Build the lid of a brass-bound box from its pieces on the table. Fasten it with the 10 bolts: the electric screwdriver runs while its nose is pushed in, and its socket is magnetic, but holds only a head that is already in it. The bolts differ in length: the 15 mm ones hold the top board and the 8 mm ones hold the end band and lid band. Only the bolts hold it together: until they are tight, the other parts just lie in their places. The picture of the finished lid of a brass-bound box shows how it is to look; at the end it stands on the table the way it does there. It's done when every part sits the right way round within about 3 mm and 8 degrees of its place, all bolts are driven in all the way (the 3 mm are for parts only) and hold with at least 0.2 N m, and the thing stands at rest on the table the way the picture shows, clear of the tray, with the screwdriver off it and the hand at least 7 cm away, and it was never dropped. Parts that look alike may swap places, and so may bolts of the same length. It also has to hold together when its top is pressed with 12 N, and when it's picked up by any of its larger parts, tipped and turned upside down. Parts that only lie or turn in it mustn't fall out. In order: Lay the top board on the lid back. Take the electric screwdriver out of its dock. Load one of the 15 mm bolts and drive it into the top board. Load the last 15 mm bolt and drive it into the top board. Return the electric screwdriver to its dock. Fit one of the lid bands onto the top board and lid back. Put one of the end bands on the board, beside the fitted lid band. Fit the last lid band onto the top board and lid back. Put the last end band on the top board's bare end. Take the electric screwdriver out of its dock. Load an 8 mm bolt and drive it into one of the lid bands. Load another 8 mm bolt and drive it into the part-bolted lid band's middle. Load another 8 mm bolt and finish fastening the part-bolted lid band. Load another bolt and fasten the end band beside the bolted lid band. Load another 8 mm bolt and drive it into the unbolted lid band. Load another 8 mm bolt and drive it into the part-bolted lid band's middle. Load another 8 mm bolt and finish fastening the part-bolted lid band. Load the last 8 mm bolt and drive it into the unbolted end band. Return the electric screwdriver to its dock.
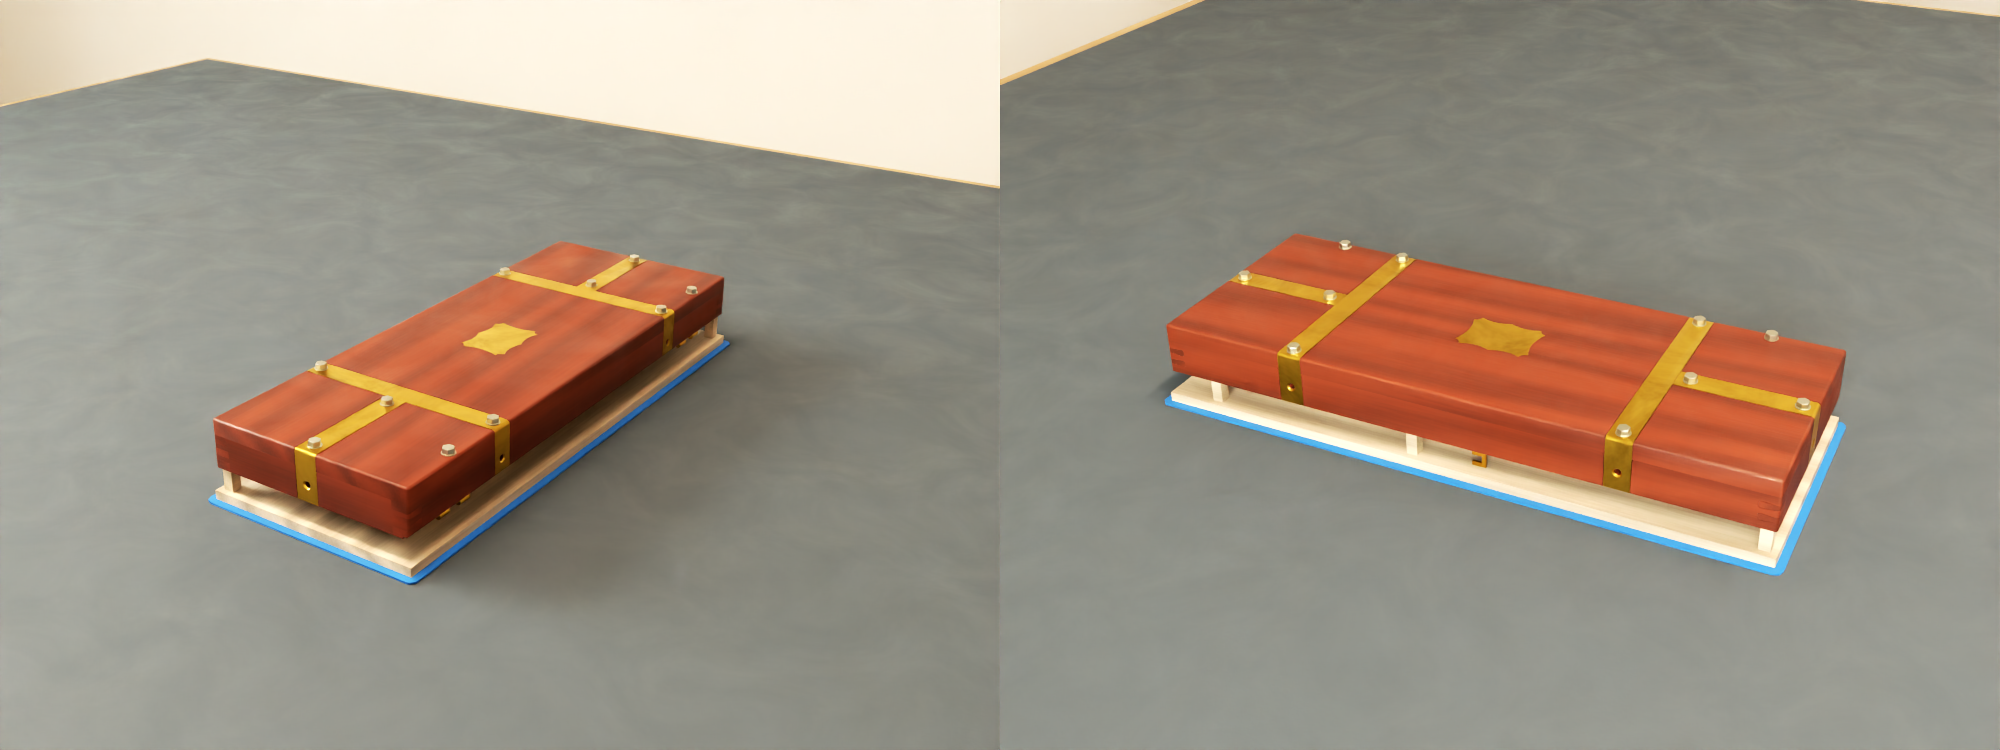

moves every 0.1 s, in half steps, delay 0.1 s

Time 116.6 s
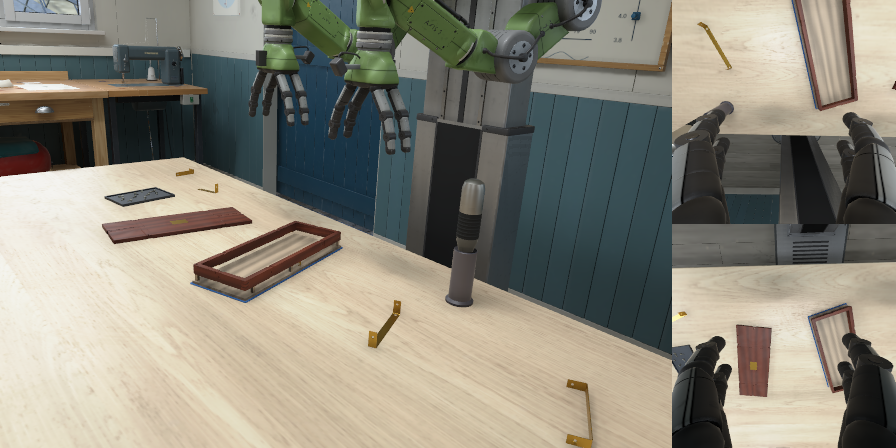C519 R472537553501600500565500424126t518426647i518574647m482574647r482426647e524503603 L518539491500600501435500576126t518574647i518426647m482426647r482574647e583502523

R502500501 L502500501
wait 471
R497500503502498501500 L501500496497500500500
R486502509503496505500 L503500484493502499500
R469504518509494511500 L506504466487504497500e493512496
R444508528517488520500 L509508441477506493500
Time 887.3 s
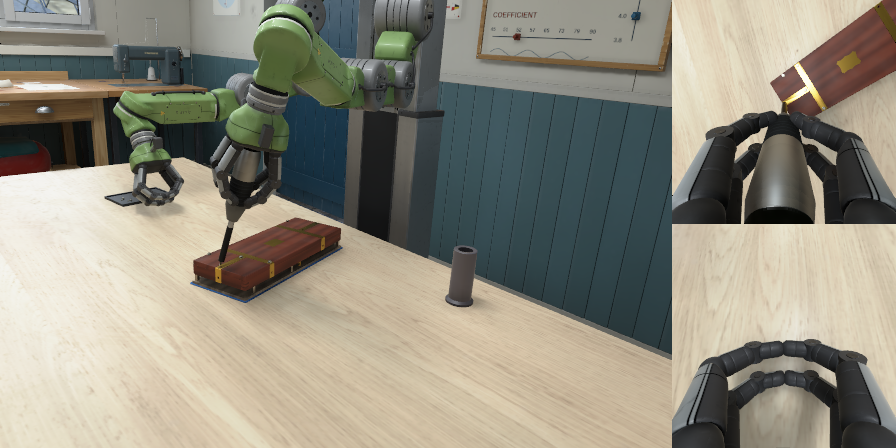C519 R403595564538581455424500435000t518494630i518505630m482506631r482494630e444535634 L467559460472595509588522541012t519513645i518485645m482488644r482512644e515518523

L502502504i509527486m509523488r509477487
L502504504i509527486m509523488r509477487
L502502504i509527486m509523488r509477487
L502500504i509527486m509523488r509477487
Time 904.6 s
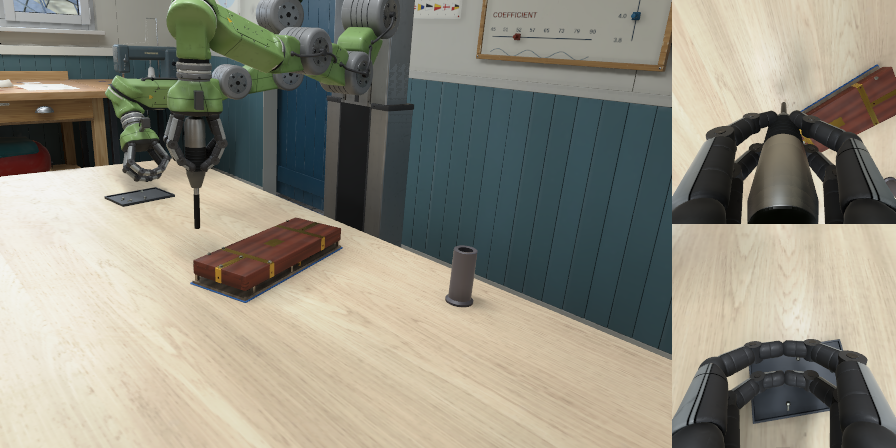C519 R384588599538580454424500435000t518494630i518505630m482506631r482494630e427531666 L440555498498600499592502540012t520513645i518485645m482489644r482512644e486504558

Li503527486m503522489r503476487 B490450500
Li503527486m503522489r503476487 B492460500
Li503527486m503522489r503476487 B494471500
R505498497 Li503527486m503522489r503476487 B496484500
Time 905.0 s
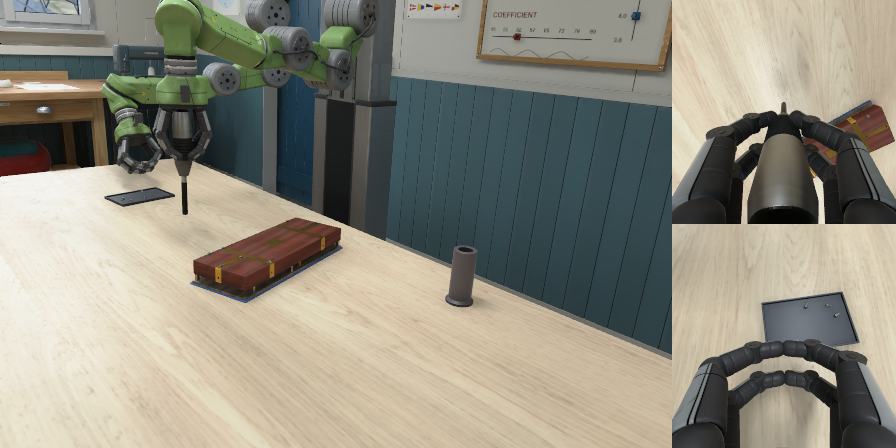C519 R374588617538580454424500435000t518494630i518505630m482506631r482494630e417531685 L430554517499600499592502540012t520513645i518485645m482489644r482512644e476504577

Li503527486m504522489r503476487
Li504527486m504522489r503476487
Li504527486m504522489r504476487
Li504527486m504522489r504476487
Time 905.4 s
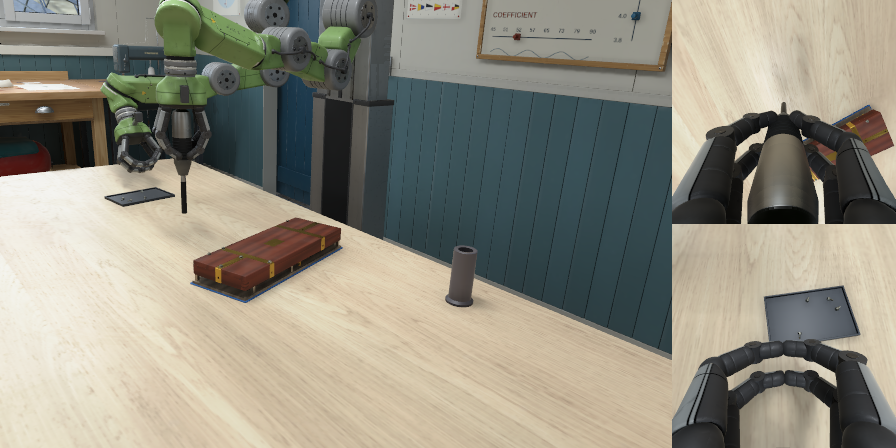C519 R374588619538581455424500435000t518494630i518505630m482506631r482494630e415531689 L430555518498600499592502540012t520513645i518485645m482489644r482512644e474504581

Li504527486m504522489r504476487
Li504527486m504522489r504476487
Li504527486m504522489r504476487
Li504527486m504522489r504476487
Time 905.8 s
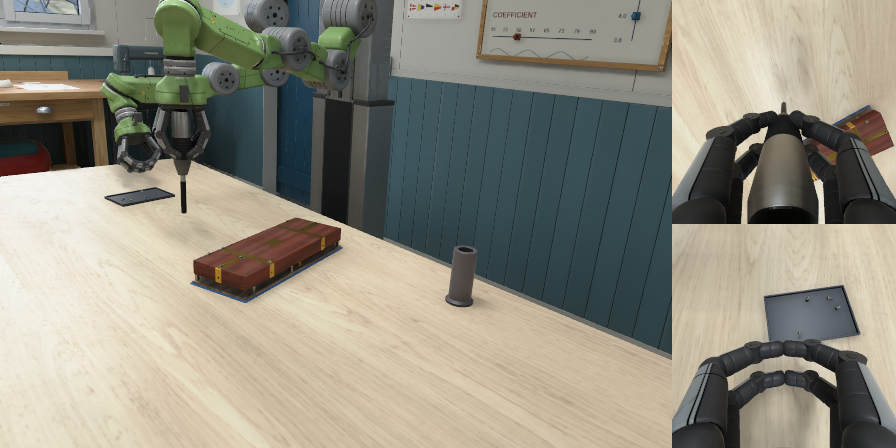C519 R374588619538581455424500435000t518494630i518505630m482506631r482494630e415531689 L429555518498600499592502540012t520513645i518485645m482489644r482512644e474504581

Li504527485m504522489r504476486
Li504527485m504522489r504476486
Li504527485m504522489r504476486
Li504527485m504522489r504476486
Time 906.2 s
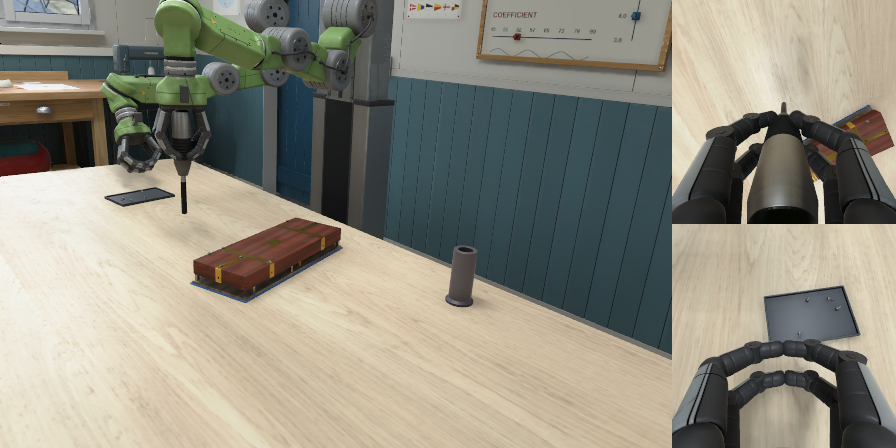C519 R374588619538581455424500435000t518494630i518505630m482506631r482494630e415531689 L430555518498600499592502540012t520513645i518485645m482488644r482512644e474504581

Li504527485m504522489r504476486
Li504527485m504522489r504476486
Rm500497498 Li504527485m504522489r504476486
R501500498508498507500t501500500i500500499m500499499r500501499 Li504527485m504522489r504476486
R500502494517494514500t500497500i500503500m500503499r500498499 Li504527485m504522489r504476486
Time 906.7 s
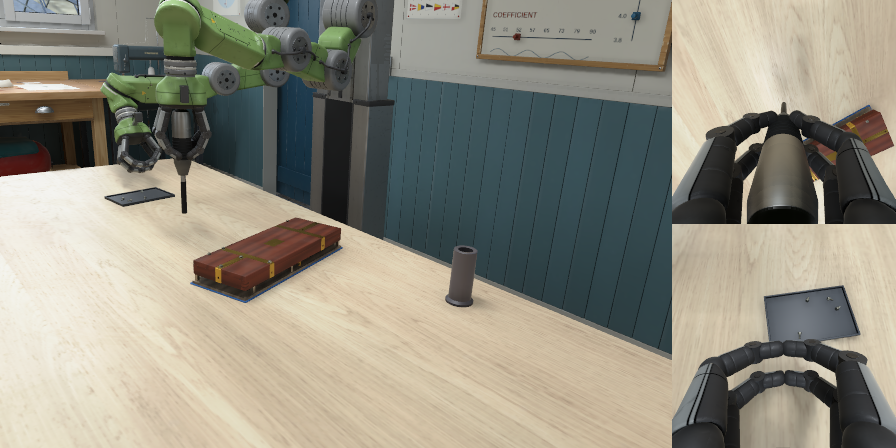C519 R374588619538581455424500435000t518494630i518505630m482506631r482494630e415531689 L430555518498600499592502540012t520513645i518485645m482488644r482512644e474504581

R497506485530488526500t500494501i500506501m500505500r500495500 Li504527485m504522489r504476486
R497512476542484537500i500506501m500505500r500495500 Li504527485m504522489r504476486
R496514470551482545500 Li504527485m504522489r504476486
R499516470552482547500 Li504527485m504522489r504476486
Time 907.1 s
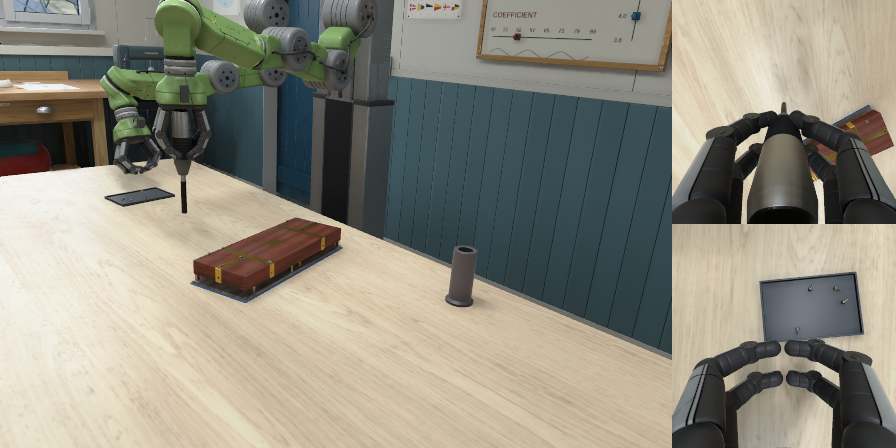C519 R373591616525594476429501429005t518489630i518510631m482510630r482490630e415529682 L429555518498600499592502540012t520513645i518485645m482488644r482512644e474504581

R500518476543484539500i500501500 Li504527485m504522489r504476486
R500522484530488529500 Lt497483491i504527485m504522489r504476486
R500518494517494517500 Li504527485m504522489r504476486
R500510503506498508500 Li504527485m504522489r504476486
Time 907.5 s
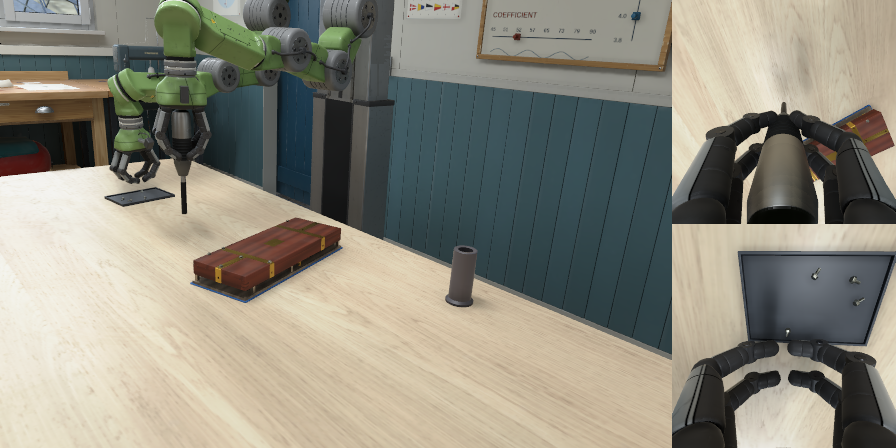C519 R372595611499600509437506423008t518488631i518512631m482512630r482488630e418527668 L430555518498600499592502540012t520513645i518485645m482488644r482512644e474504581

R502504504 Li504527485m504522489r504476486
Li504527485m505522489r504476486
Li504527485m505522489r504476486
R500498503 Li504527485m505522489r504476486
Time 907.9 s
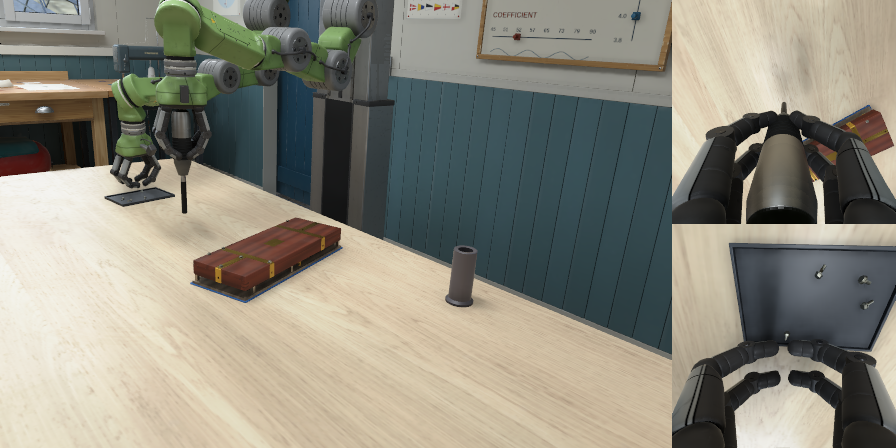C519 R372597611496599512437506422008t518488631i518512631m482512630r482488630e418528667 L430555518498600499592502540012t519513645i518485645m482488644r482512644e474504581

Li505527485m505522489r504476486
R500498503 Li505527485m505522489r504476486
Li505527485m505522489r505476486
Li505527485m505522489r505476486
Li505527485m505522489r505476486
Li505527485m505522489r505476486
Li505527485m505522489r505476486
Li505527485m505522489r505476486
Li505527485m505522489r505476486
Li505527485m505522489r505476486
Li505527485m505522489r505476486
Li505527485m505522489r505476486
Li505527485m505522489r505476486
Li505527485m505522489r505476486
Li505527485m505522489r505476486
Li505527485m505522489r505476486
Li505527485m505522489r505476486
Li505527485m505522489r505476486
R500502503500502500500 Li505527485m505522489r505476486
R502508501500504500500 Li505527485m505522489r505476486
R502512501500504500500 Li505527485m505522489r505476486
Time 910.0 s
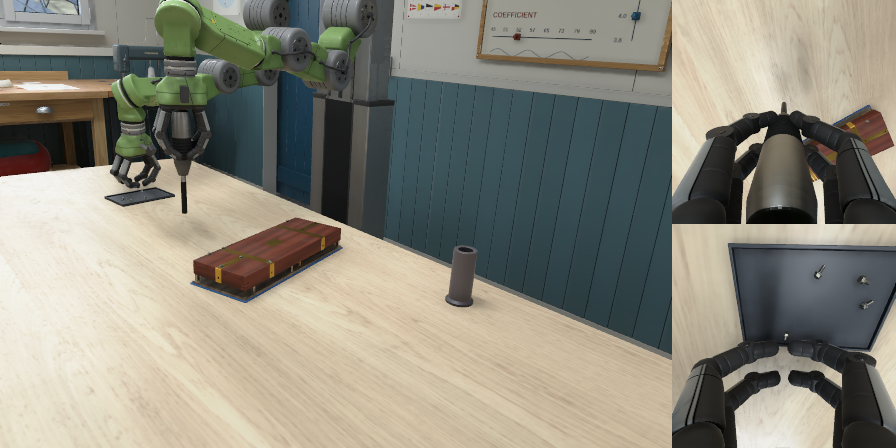C519 R372597610496599512437506423008t518488631i518512631m482512630r482488630e418528667 L430555518498600499592502540012t519513645i518485645m482488644r482512644e474504581

R500512503500504500500 Li505527485m505522489r505476486
R500510503500504500500 Li505527485m505522489r505476486
R499506502 Li505527485m505522489r505476486
R500504503 Li505527485m505522489r505476486
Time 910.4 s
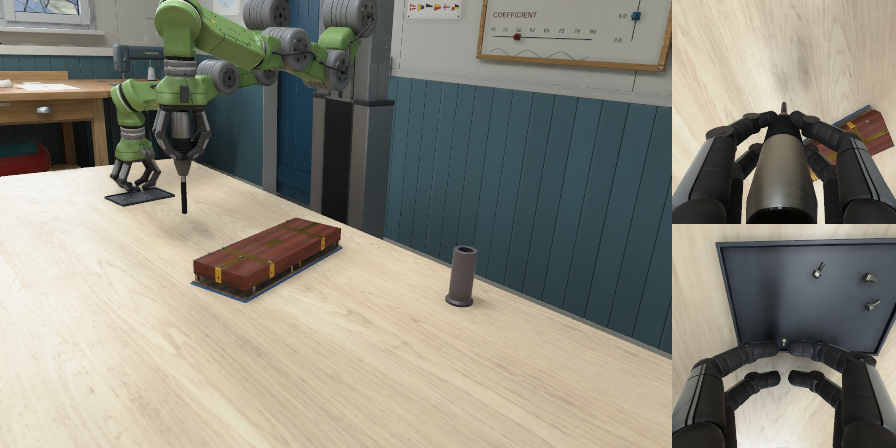C519 R372600610496599512435507425008t518488631i518512631m482512630r482488630e418528666 L430555518498600499592502540012t519513645i518485645m482488644r482512644e474504581

Li505527485m505522489r505476486
R502502504 Li505527485m505522489r505476486
Li505527485m505522489r505476486
Ri500501501 Li505527485m505522489r505476486
Li505527485m505522489r505476486
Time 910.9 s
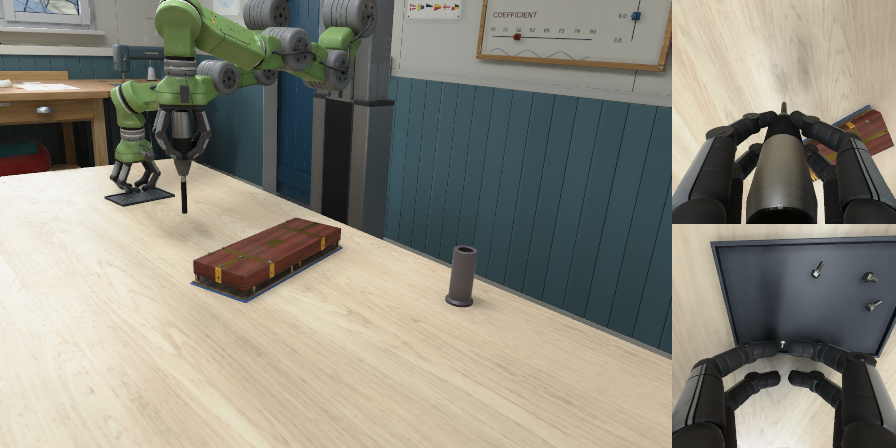C519 R372601610496599512434507425008t518488631i518511630m482512630r482488630e417528666 L430555518498600499592502540012t519513645i518485645m482488644r482512644e474504581

Li505527485m505522489r505476486
Li505527485m505522489r505476486
R502500504i500502501 Li505527485m505522489r505476486
R502498504 Li505527485m505522489r505476486
Ri500502502 Li505527485m506522489r505476486
R500498503 Li505527485m506522489r505476486
Li505527485m506522489r505476486
R500498503 Li505527485m506522489r505476486
Li505527485m506522489r505476486
Li506527485m506522489r505476486
Li506527485m506522489r505476486
Li506527485m506522489r506476486
Li506528485m506522489r506476486
Li506528485m506522489r506476486
Ri500501500 Li506528485m506522489r506476486
Li506527485m506522489r506476486
Li506527485m506522489r506476486
Li506528485m506522489r506476486
Rt500505500i500495500m500495500r500505500 Li506528485m506522489r506476486
Li506528485m506522489r506476486
Rt500505500i500495500m500495500 Li506528485m506522489r506476486
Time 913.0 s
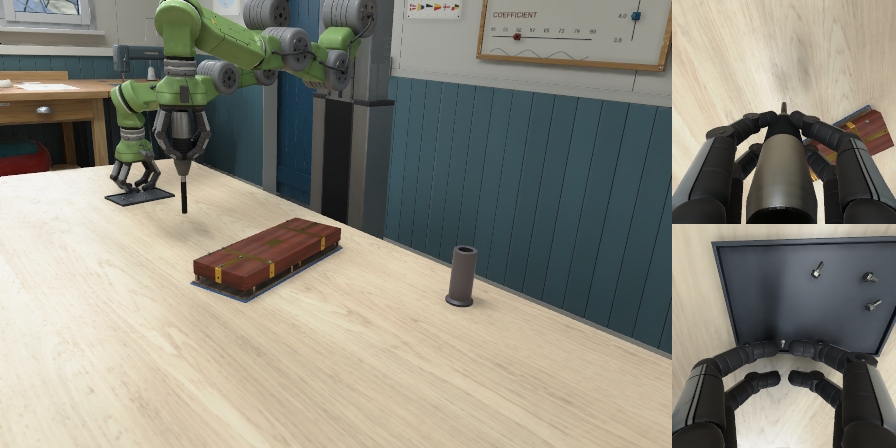C519 R372600610496599512434507425007t518489631i518512631m482511631r482489630e417528666 L430555518498600499592502540012t519513645i518485645m482488644r482512644e474504581

Rt500504500i500495500m500495500r500505500 Li506528485m506522489r506476486
Rt500500499i500498499m500498499r500501499 Li506528485m506522489r506476486
Rt500501498i500496498m500496498r500504498 Lt497483492i506528485m506522489r506476486
Rt500502499r500504498 Li506528485m506522489r506476486
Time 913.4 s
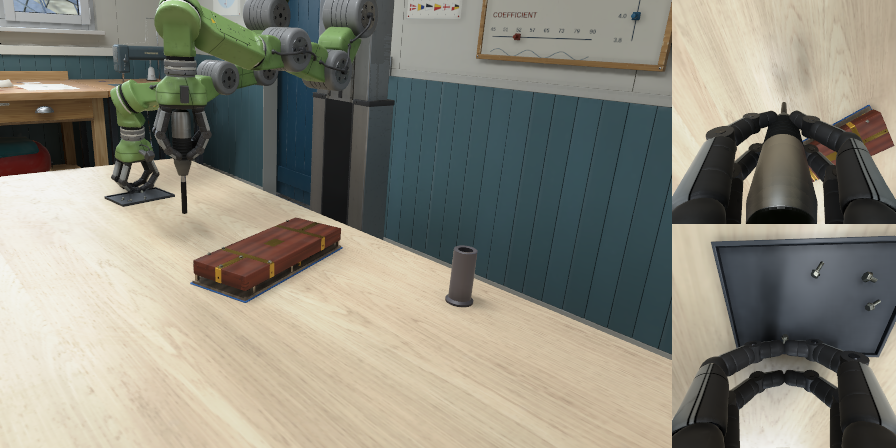C519 R372600610496599512434507425000t518493631i518507631m482507631r482493631e417528666 L430555518498600499592502540012t519513645i518485645m482488644r482512644e474504581

Li506528485m506522489r506476486
Ri500498499 Li506528485m506522489r506476486
Rt500501499 Li506528485m506521489r506476486
Li506528485m506521489r506476486
